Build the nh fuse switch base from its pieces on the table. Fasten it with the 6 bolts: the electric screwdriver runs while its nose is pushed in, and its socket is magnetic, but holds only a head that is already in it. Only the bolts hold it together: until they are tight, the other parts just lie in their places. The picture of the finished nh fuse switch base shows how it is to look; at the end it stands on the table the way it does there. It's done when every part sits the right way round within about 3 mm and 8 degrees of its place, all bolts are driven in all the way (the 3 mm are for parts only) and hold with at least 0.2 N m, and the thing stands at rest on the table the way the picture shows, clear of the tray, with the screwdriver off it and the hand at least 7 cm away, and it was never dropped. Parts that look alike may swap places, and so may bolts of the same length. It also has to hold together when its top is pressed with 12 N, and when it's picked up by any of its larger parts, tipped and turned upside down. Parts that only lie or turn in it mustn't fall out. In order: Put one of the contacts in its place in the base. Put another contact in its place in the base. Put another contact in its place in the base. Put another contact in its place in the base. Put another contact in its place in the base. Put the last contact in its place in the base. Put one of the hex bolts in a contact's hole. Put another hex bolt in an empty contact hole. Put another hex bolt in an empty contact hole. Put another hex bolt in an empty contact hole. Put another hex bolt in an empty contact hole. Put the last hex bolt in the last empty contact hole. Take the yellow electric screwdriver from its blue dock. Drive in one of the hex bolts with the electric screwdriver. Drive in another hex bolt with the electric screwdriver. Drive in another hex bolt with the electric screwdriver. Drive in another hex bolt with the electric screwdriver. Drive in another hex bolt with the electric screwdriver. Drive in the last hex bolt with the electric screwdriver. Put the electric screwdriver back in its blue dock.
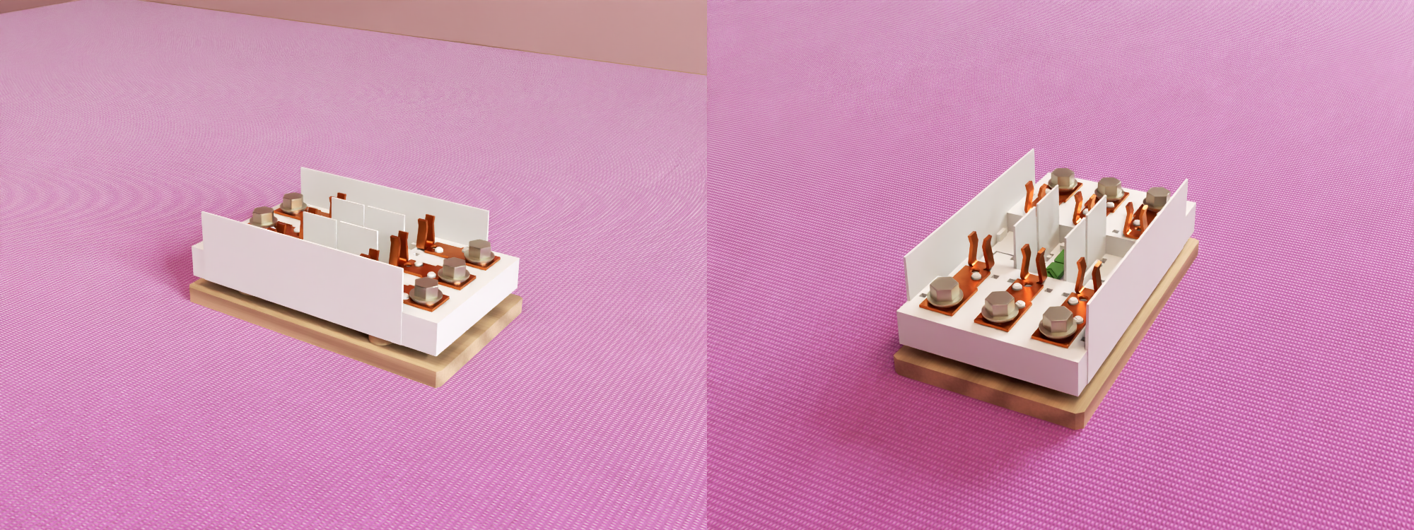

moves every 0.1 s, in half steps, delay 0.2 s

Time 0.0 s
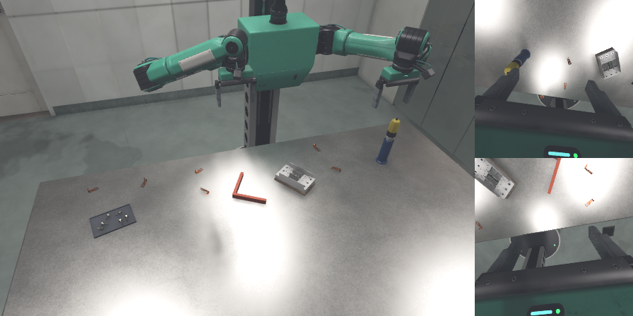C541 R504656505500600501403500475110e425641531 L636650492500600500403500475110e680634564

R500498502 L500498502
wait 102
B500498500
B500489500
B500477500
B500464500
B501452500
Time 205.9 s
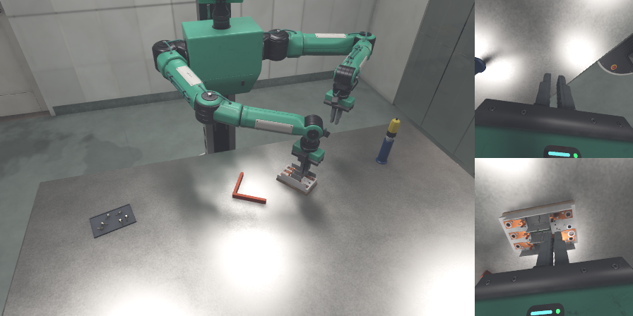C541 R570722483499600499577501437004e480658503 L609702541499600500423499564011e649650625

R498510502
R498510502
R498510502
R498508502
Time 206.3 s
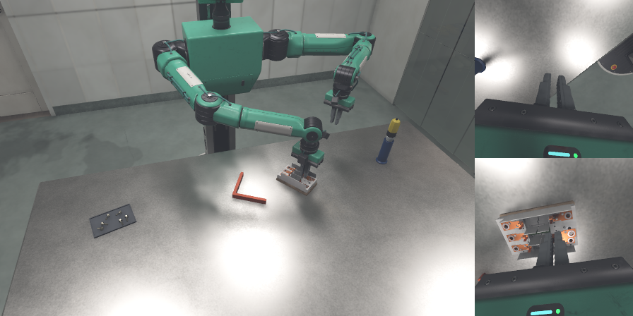C541 R570725483499600500577500437004e480659503 L609702541499600500423499564011e649650625

R498508502
R498506500
R498506500
R498504502
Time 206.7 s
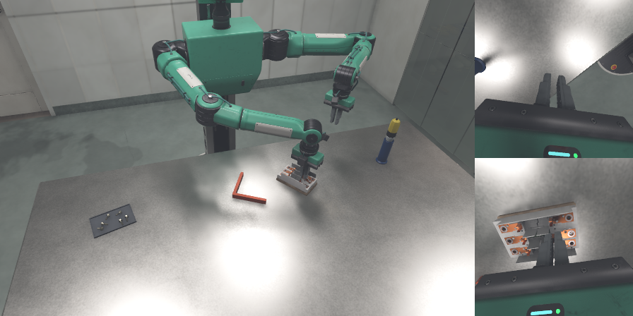C541 R570727483499600500577500437004e480660503 L609702541499600500423499564011e649650625

R498502502
R498502502
hold
R498504502
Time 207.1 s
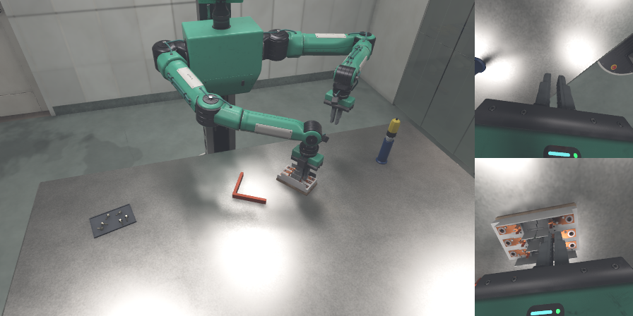C541 R570728483499600500577500437004e480661503 L609702541499600500423499564011e649650625

R498504500
R498498502
hold
hold
hold
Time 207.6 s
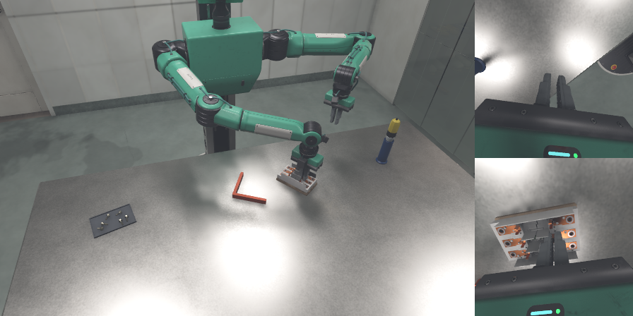C541 R570729483499600500577500437004e480661503 L609702541499600500423499564011e649650625

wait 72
R498498500500500500515
R498498500500500498507
hold
R496498502498500500495
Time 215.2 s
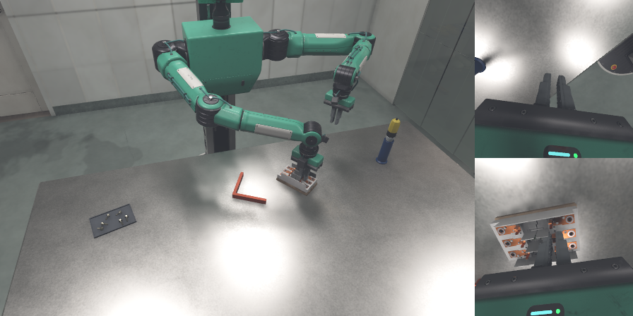C541 R570729483499600500577500437018e480661503 L609702541499600500423499564011e649650625

hold
hold
R498496502500500500497
R498492502
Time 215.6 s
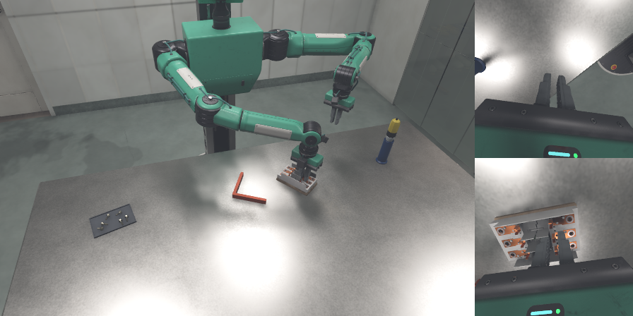C541 R570729483500600499577500437014e480661503 L609702541499600500423499564011e649650625

R498488502
R498480502
R498472502
R496466502
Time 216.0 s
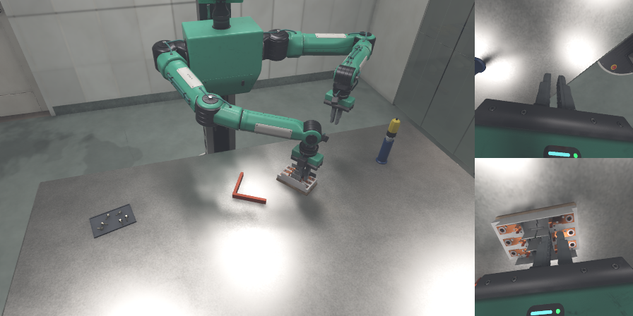C541 R570727483500600499577500436011e480660503 L609702541499600500423499564011e649650625

R492462501500498500500
R468466494500494500500
R437472486500490500504
R409482480502486498500
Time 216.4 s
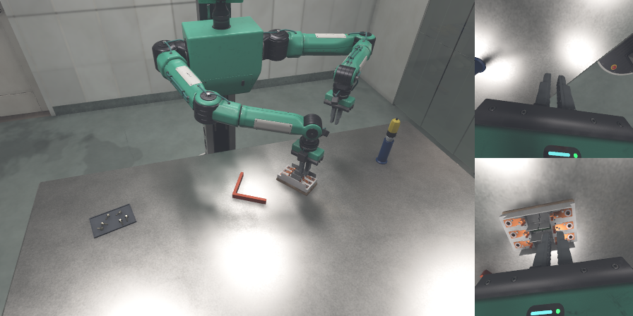C541 R568720482500600499578500438011e476656501 L609702541499600500423499564011e649650625

R395490477502484498500
R389496477500482500500
R391498477500482502500
R391500479502482502500
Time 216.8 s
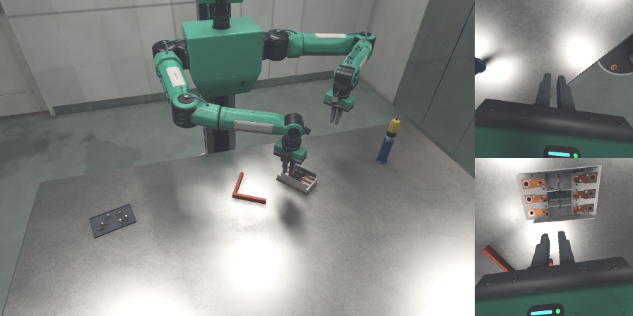C541 R547718477501600499585499447015e455655492 L609702541499600500423499564011e649650625

R389500479502482500500
R389500479500482500500
R391498477500482500500
R391498477502482500500
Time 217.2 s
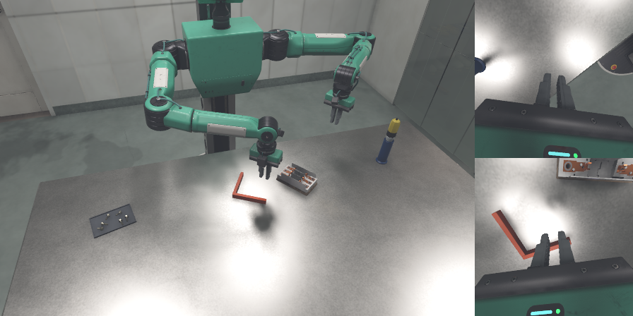C541 R528718473501600499590499457015e439654489 L609702541499600500423499564011e649650625

R389498477502482500500
R389500477500482502500
R391500477500482502500
R391498477500482500500
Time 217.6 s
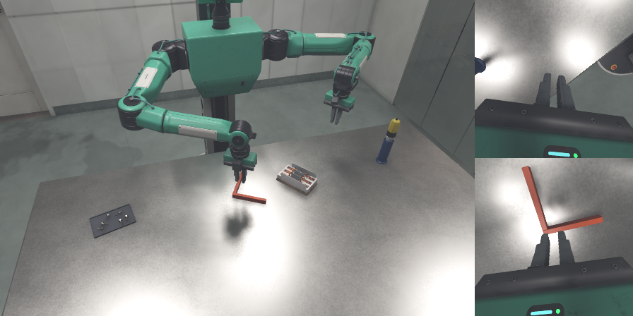C541 R502718467501600499596499471015e412654489 L609702541499600500423499564011e649650625

R389498477500482500505
R391500477500482500500
R391502477502482500497e422492531
R391500477502482500500 Le500500496
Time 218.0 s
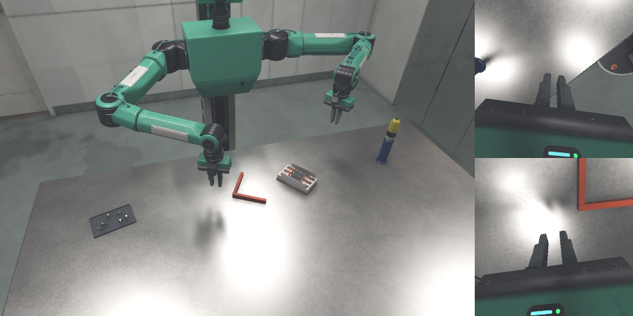C541 R480718462501600499599499484020e392654495 L609702541499600500423499564011e649650625

R391500477500482500500
R391500477500482502500
R393494475500484500500e437488538
R391496477500484500500
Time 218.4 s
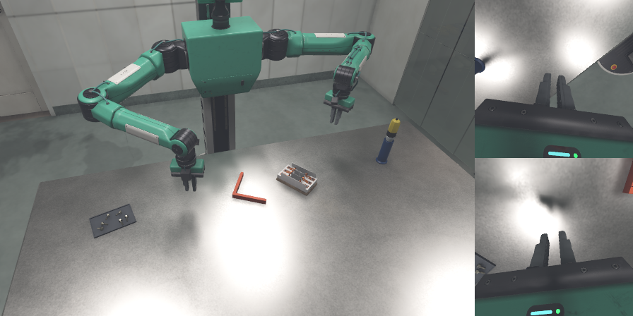C541 R460718458501600500600499496017e380653501 L609702541499600500423499564011e649650625

R391498477500482500500
R391500477500482502505
R389500475500482500500
R391498477500482500500
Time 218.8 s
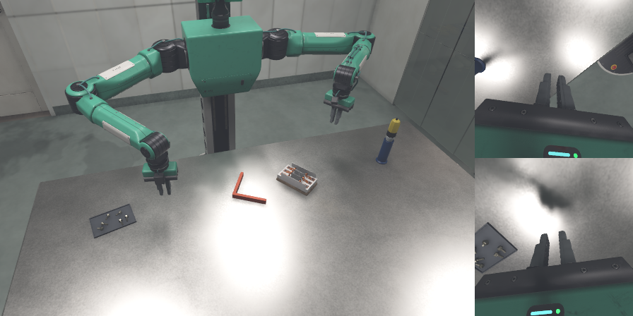C541 R437718453501600501600499509020e366651509 L609702541499600500423499564011e649649625

R395498479498482500500
R395498481498482500500
R393500481500484500500
R397500481500484502503
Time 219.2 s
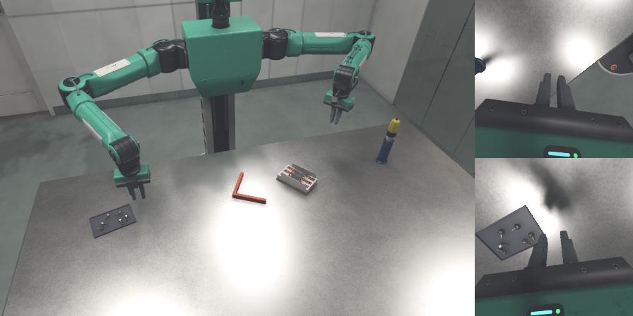C541 R412718447501600500597499523022e355651520 L609702541499600500423499564011e649649625

R405500482500484502500
R427498485500488500496
R451498489500492500500
R476498494
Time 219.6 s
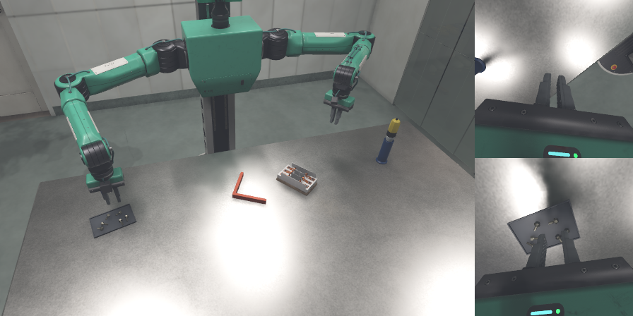C541 R393718443501600501594499533021e350651525 L609702541500600500423499564011e649649625

hold
R498498502
hold
R500498502
Re502492496
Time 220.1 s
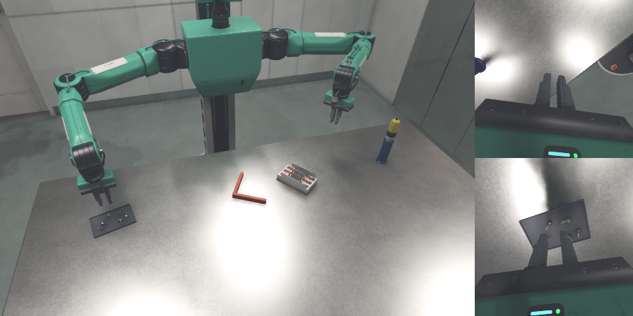C541 R390718442501600501594499535021e350652526 L609702541500600500423499564011e649649625

hold
hold
hold
hold
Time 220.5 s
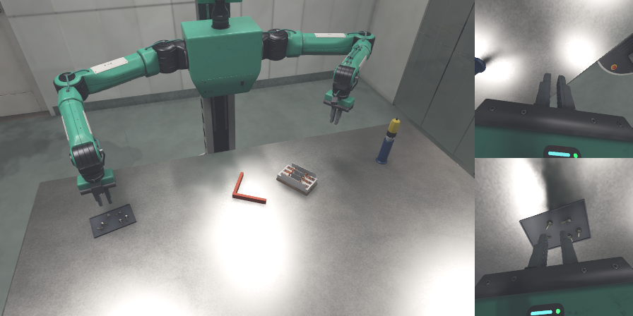C541 R390718442501600501594499535021e350650526 L609702541500600500423499564011e649650625

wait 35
R500498502496502502500
R498500500488508503500
R498504500478518505500
R496510500464530506500
R494512500453538507500
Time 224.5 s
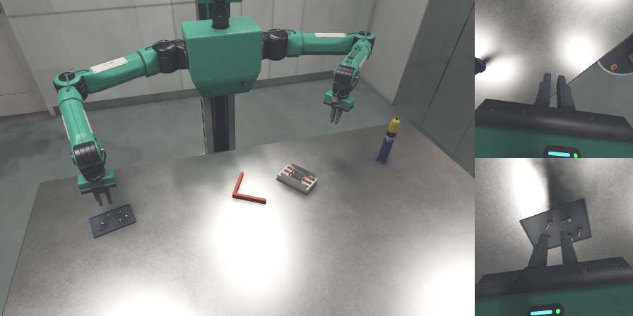C541 R390718442500600497594501533021e349650527 L609702541500600500423499564011e649650625

R492512499448538505500
R494514500446538500500
R494514500446538496500
R494516500446534495500
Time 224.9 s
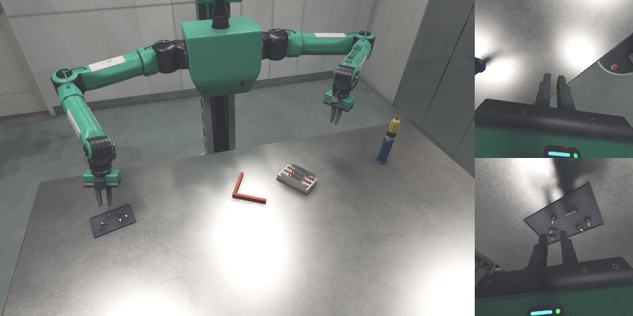C541 R388721441491594468599512507021e343651535 L609702541500600500423499564011e649650625

R494518500448530493500
R496518500456522491500
R498516500472514494500
R500512500486508497500
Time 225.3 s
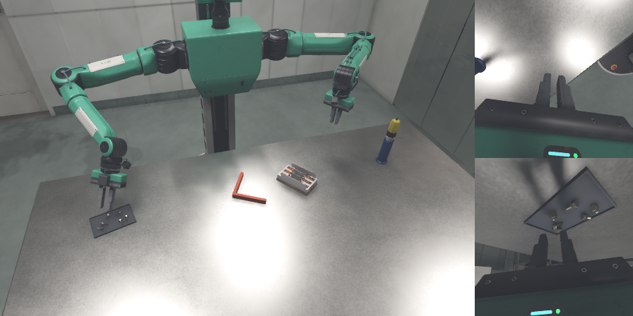C541 R387725441481574436597504476021e339654543 L609702541500600500423499564011e649650625

hold
hold
hold
hold
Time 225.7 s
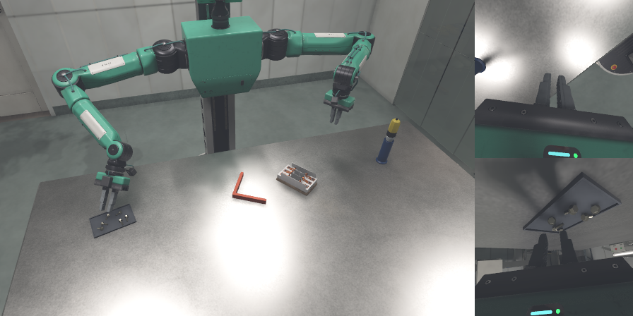C541 R387728441479568430596500471021e340655542 L609702541500600500423499564011e649650625

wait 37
R500502502
R500508502
R500516500500500500503
R500520498
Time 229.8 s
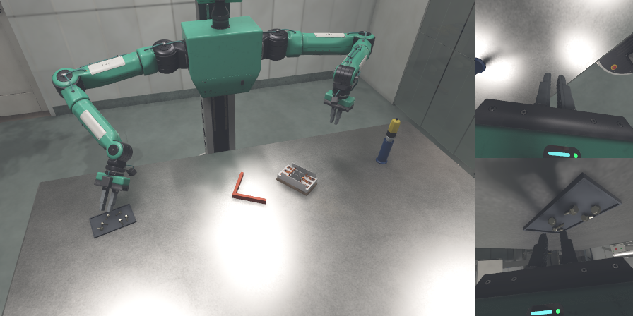C541 R387729441479568430596500471021e340655542 L609702541500600500423499564011e649650625

R500520498498498500495
R500518500
R500514502
R500508500500500502500
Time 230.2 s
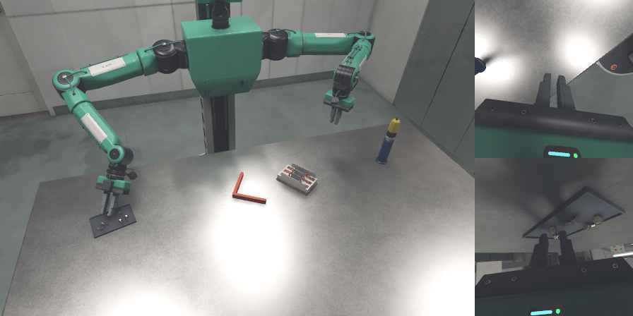C541 R387733440480568430596500472019e340656541 L609702541500600500423499564011e649650625

hold
hold
R500498502
R500498502500500500495
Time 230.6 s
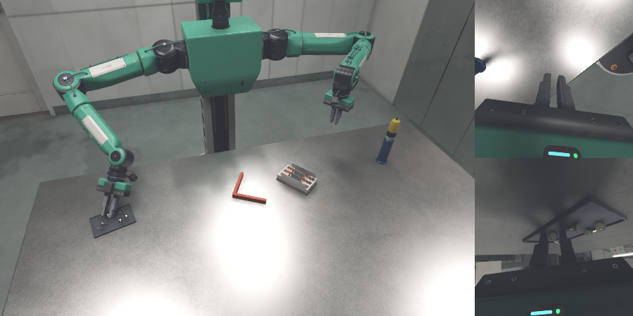C541 R387734440479568430596500472019e341657540 L609702541500600500423499564011e649650625

hold
R500498502500500500495
hold
hold
hold
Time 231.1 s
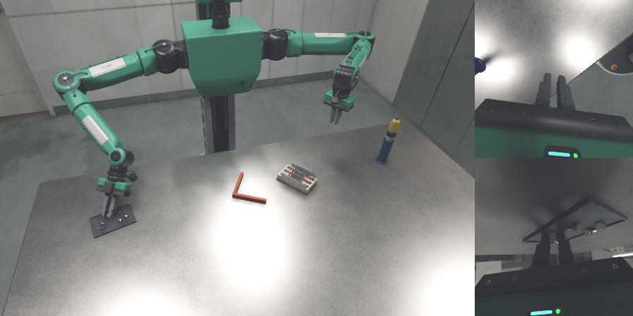C541 R387734440479568430596500472014e341657540 L609702541500600500423499564011e649650625

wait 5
R500496502
R500492502
R500484502
R502474502
R512466505502502498500
R541466515506502494500
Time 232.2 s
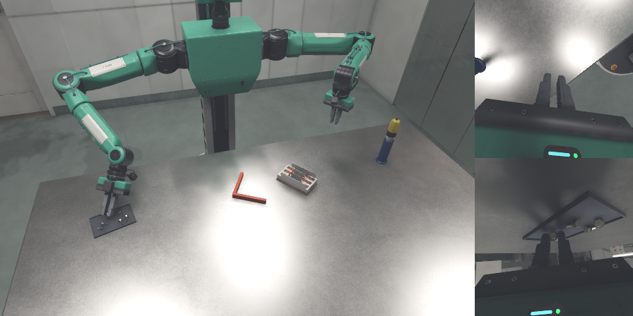C541 R387732440479568430596500472014e341657541 L609702541500600500423499564011e649650625

R570470527513502491500e512492475
R590480532517502487500 Le500502498
R598486534519504487500e529502454
R606492537521504485500
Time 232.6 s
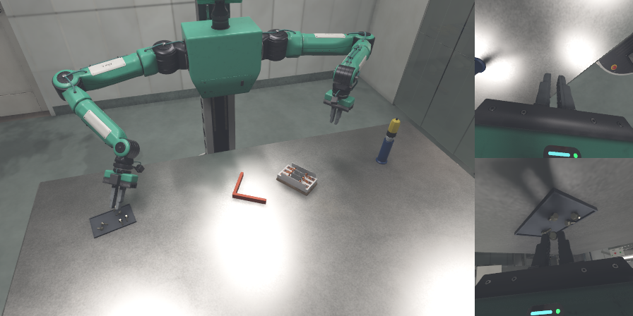C541 R397726444482573434596497471014e341655539 L609702541500600500423500564011e649650625

R604498539521504485500
R602494537519504487500
R604494537519504487500e548506441
R604492537521506487500
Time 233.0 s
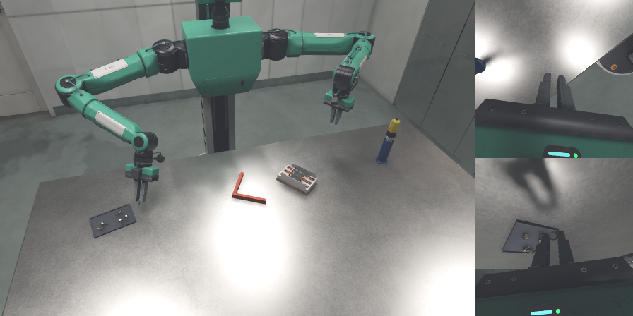C541 R419725451488583446594492467014e347656530 L609702541500600500423499564011e649650625

R604492537521506487500
R604494537521504487500e558508444
R604496539519504487500
R602494539519506487500
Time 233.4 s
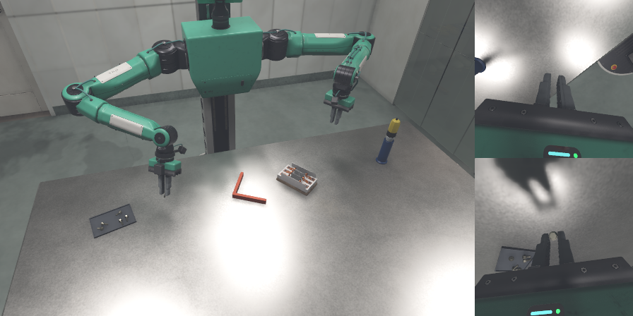C541 R441724459494591459592489462014e358658518 L609702541500600500423499564011e649650625

R602494541521506487500e567510450
R600492537521504487500
R602492537521504487500
R604494539521506489500
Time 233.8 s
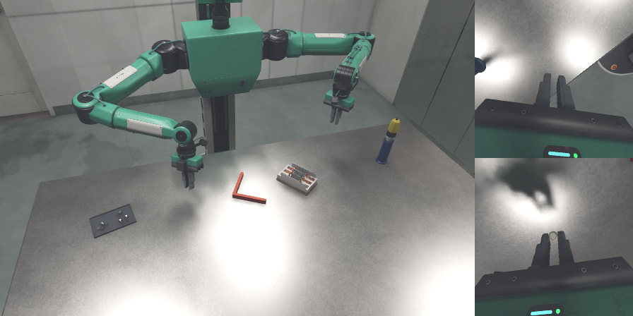C541 R462723466501596473589487457014e371660507 L609702541500600500423499564011e649650625

R604494539521506489500e579512461
R604494541521506489500
R602492539521506487500
R600492539521504487500
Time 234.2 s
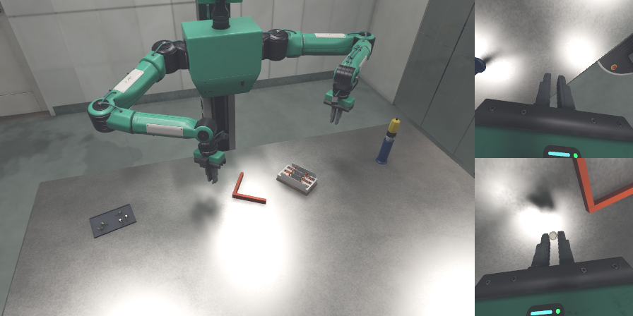C541 R484722474508599488586487451014e387663498 L609702541499600500423499564011e649650625

R598492536521504489500
R602492537521506489500
R600494537521506489500e583516485
R602494537521506489500
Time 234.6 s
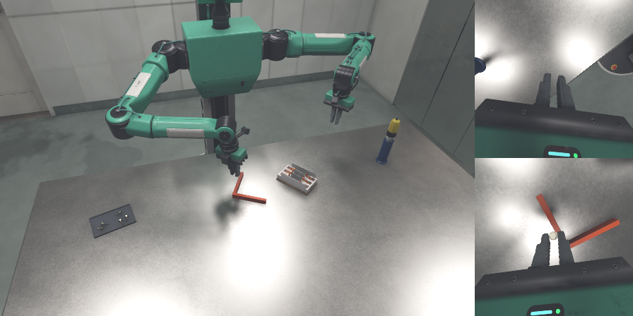C541 R508721483516599504583489445014e408668492 L609702541499600500423499564011e649650625

R602494535521506489500
R602494537521504489500
R602494539523504491500
R602494539523506491500
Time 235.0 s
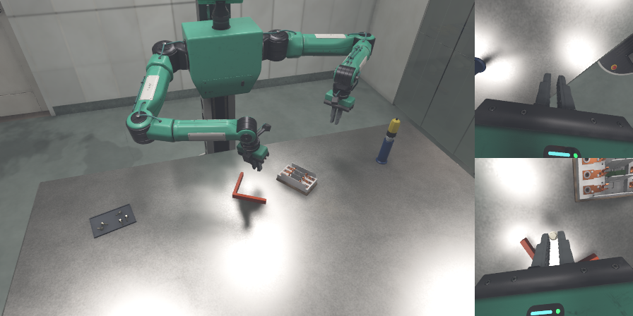C541 R530720490523596519580492441014e426671491 L609702541499600500423499564011e649651625

R600496537521506491500
R592502534519506491500
R574508527516504493500
R545518519510502495500
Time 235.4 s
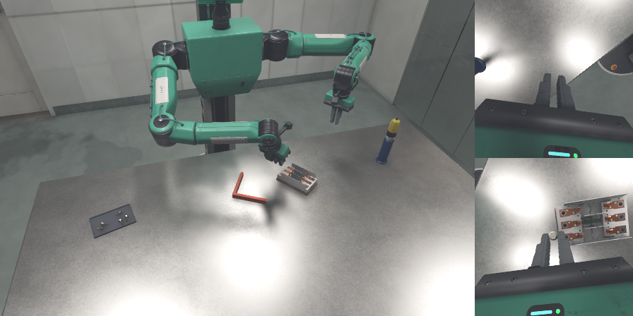C541 R552720498529590532578498437014e444676493 L609702541499600500423499564011e649651625

R517520509
hold
R498502500
hold
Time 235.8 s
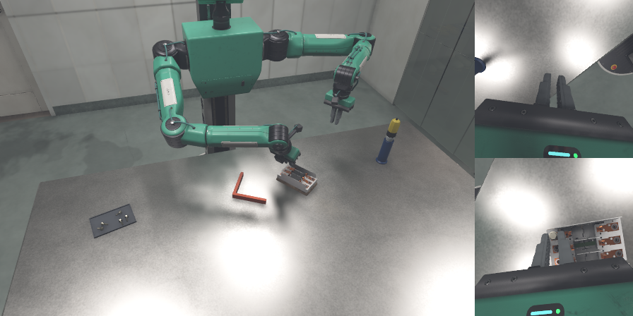C541 R558723500531588536577499436014e449679495 L609702541499600500423499564011e649651625

hold
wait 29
R496500502
R496502502
R496504502498500498500
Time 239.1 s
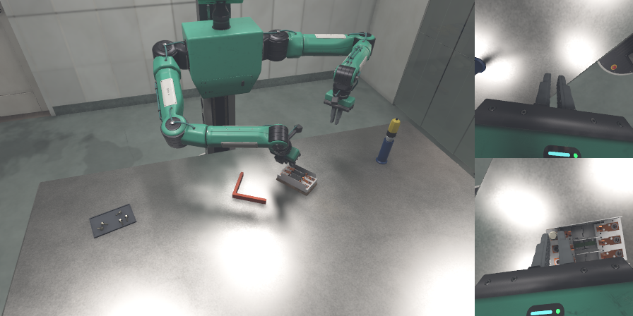C541 R558723500531588536577499436014e449679495 L609702541499600500423499564011e649651625

R498506502
R498506502
R498504502
R498504502
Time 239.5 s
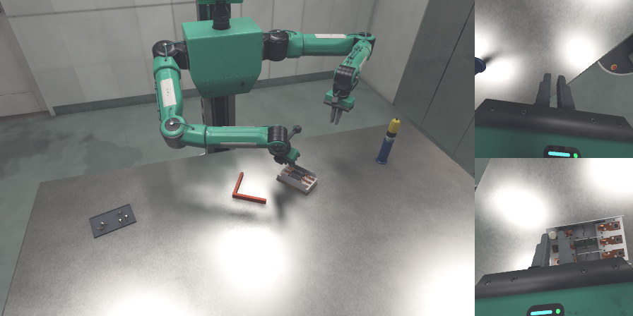C541 R558725500532588536577498436014e448680495 L609702541499600500423499564011e649651625

R498504502
R498504500
R498504500
R498506502
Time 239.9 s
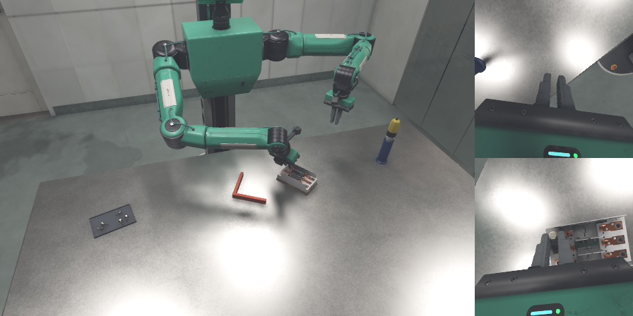C541 R558726500532588536577498436014e448680495 L609702541499600500423499564011e649651625

R498506502
R498504502
R498504502
R498504502
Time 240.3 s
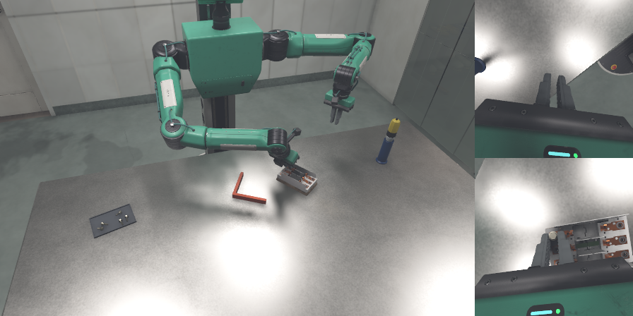C541 R558727500532588536577498436014e448681495 L609702541499600500423499564011e649651625

hold
hold
hold
hold
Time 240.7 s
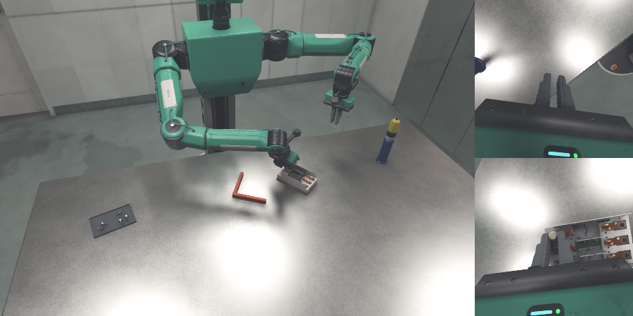C541 R558728500532588536577498436014e448681496 L609702541499600500423499564011e649651625

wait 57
R498498502500500500514
R498498502500500500506
hold
hold
hold
R496492500
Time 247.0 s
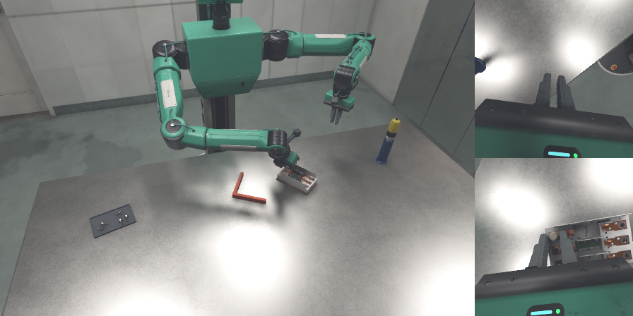C541 R558729500531588536577498436020e448681496 L609702541499600500423499564011e649651625

R496486500
R496478498
R494470498
R482466493498500502500
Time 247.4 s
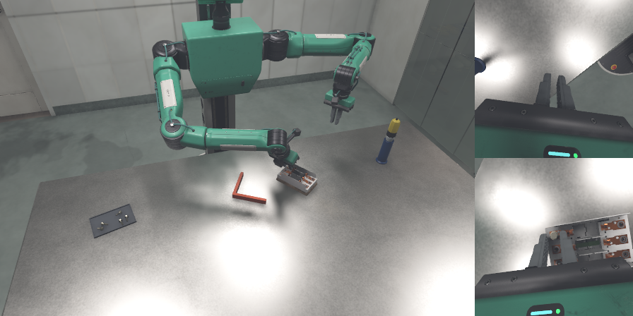C541 R557727500531588536577498436020e448681495 L609702541499600500423499564011e649651625

R467466490496500506500
R439474480491502511500
R416486472487504517500
R402496468485504521500
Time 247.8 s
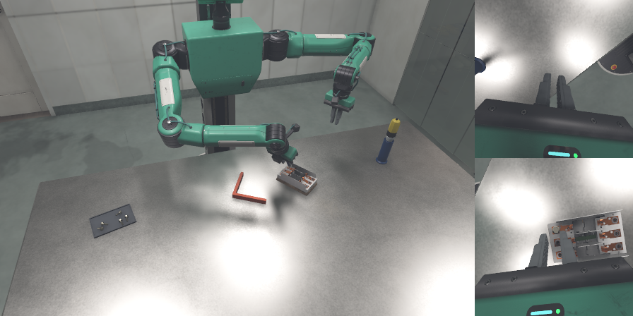C541 R554721498530589534577499436020e446677494 L609702541499600500423499564011e649651625

R398500467485502521500
R400502467485502521500
R398502467483502521500
R398502467483504521500
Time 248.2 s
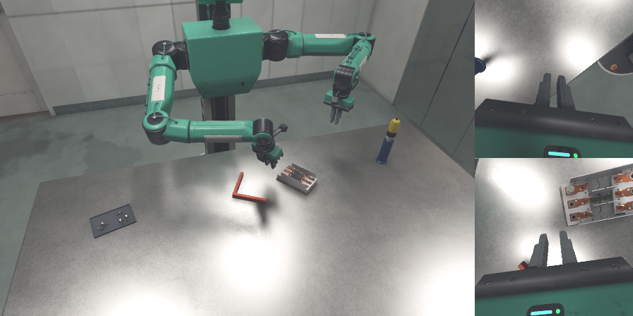C541 R536720492518595524575502434020e433671490 L609702541499600500423499564011e649651625

R400502469485504521500
R398502467485504521500
R400502467483502521500
R398502467483502521500
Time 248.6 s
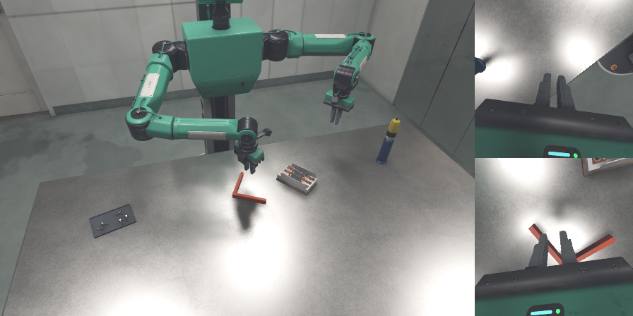C541 R512721484503599511573505432020e417664490 L609702541499600500423499564011e649651625

R398502467483504521500
R396502467483504521500
R400502469483504521500
R398502469483504521500
